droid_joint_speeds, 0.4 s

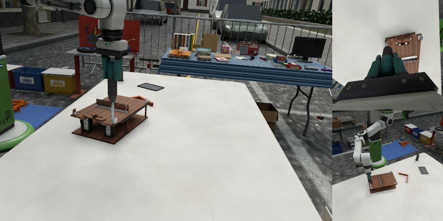R joints 77 78 -87 56 -101 86 83, 766 -435 1022, 0 1 -100, -97 25 0, 32. Torso joints 549. Base. Camera 1051 -1332 1266, -9 93 -36, 99 13 7

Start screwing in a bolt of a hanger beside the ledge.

[0.00, 0.03, -0.06, 0.00, 0.05, -0.04, -1.18, 1.00, 0.000, 0.000, 0.000, 0.000]
